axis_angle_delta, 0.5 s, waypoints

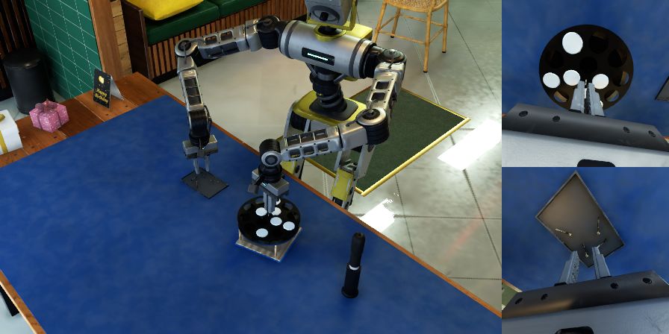R 409 -269 40, 0 0 -100, 82 -58 0, 26. L 518 84 125, 0 0 -100, -26 -97 0, 6. Base. Camera 1542 733 1280, -63 -44 -64, -57 82 -1

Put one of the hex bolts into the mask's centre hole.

left position: 0.0 0.0 -0.3; rotation: -0.77 -0.45 0.46 0.1; gripper: 0.0
base: 0.0 0.0 0.0
